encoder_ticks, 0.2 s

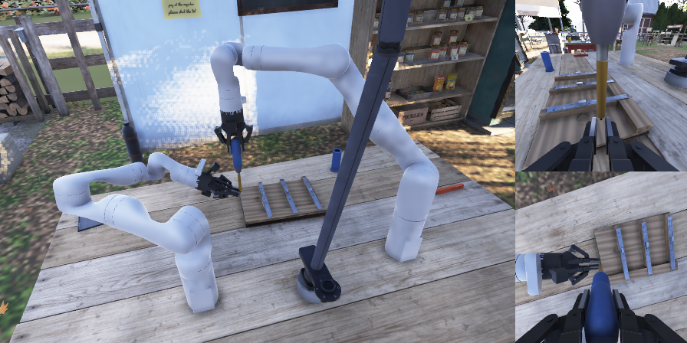R joints 44 44 -21 48 14 92 -76, 423 136 1048, -1 -1 -100, -29 -96 2, 32. L joints -50 93 -75 97 21 59 94, 430 159 849, -32 -88 -36, -94 34 1, 11. Camera -545 268 1596, 81 -17 -56, -24 -97 -5
2549,2545,1811,2590,2209,3090,1180,32,1484,3101,1194,3153,2284,2715,3115,11

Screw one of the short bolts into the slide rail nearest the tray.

2550,2544,1811,2589,2209,3091,1181,22,1484,3101,1194,3153,2283,2715,3115,17
